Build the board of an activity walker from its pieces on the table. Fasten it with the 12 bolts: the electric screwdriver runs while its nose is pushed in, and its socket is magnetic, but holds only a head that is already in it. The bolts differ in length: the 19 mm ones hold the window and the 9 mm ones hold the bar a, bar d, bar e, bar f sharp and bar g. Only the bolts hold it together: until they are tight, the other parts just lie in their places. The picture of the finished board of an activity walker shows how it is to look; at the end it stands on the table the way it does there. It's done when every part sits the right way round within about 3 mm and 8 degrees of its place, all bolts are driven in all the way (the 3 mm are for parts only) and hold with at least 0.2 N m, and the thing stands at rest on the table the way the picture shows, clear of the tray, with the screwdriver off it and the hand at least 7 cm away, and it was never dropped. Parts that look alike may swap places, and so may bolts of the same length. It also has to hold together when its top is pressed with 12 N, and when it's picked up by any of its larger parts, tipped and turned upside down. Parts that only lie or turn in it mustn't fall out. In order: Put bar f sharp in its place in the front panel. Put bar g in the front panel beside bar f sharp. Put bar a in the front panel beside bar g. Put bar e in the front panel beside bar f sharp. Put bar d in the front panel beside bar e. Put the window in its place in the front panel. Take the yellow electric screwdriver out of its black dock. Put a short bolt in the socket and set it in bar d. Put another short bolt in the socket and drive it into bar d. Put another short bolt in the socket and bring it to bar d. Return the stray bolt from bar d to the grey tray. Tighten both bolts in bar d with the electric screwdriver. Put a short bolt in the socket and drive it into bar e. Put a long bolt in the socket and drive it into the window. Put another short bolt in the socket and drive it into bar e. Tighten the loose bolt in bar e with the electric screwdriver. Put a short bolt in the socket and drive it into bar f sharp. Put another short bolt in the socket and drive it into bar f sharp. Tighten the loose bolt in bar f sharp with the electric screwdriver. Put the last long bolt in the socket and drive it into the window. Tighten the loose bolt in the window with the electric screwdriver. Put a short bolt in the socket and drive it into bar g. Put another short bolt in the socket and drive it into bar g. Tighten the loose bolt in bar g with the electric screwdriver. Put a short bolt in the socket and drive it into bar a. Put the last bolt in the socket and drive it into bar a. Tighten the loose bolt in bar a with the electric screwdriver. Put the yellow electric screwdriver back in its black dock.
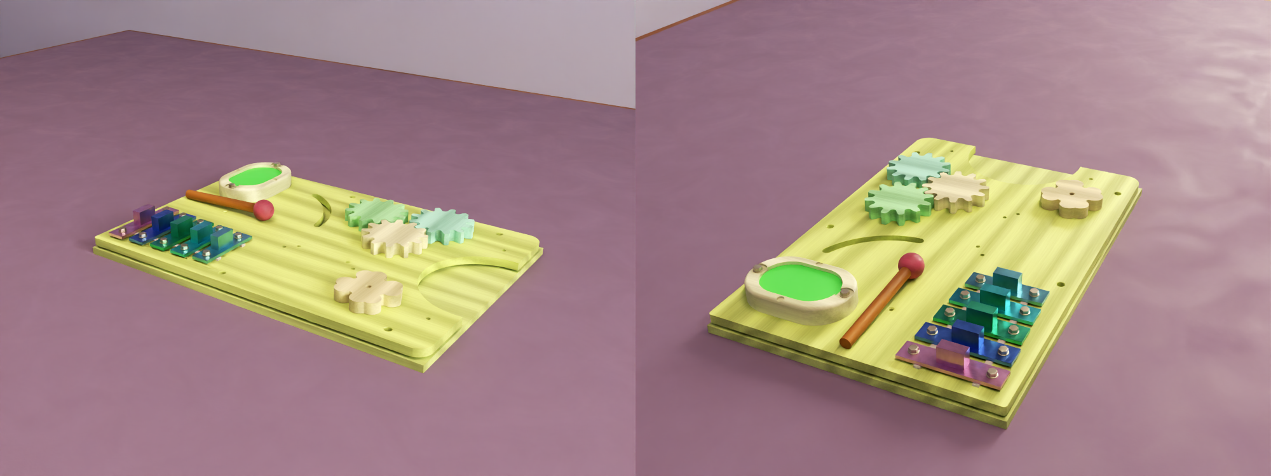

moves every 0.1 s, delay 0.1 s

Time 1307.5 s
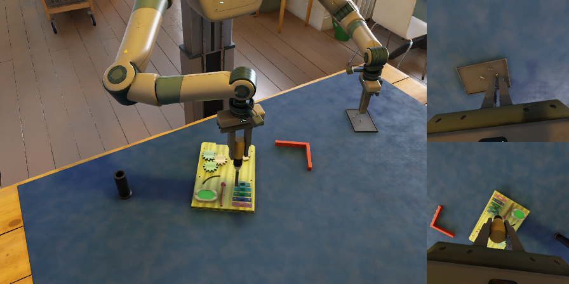C544 R518696445500600498404500472034e436640465 L660737550509600499505500600008e645663635

hold
hold
hold
hold
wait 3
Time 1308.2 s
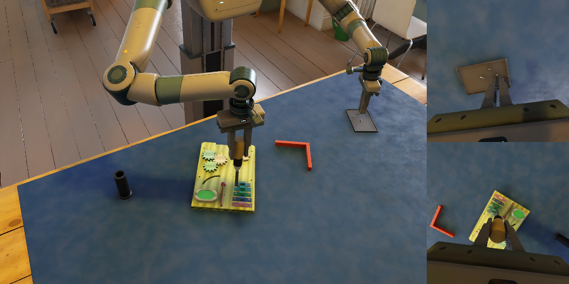C544 R518696445500600498404500472034e436640465 L660737550509600499505501600008e645663635

hold
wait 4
L500501500500499500500
R499499500 L500504500
L500506500
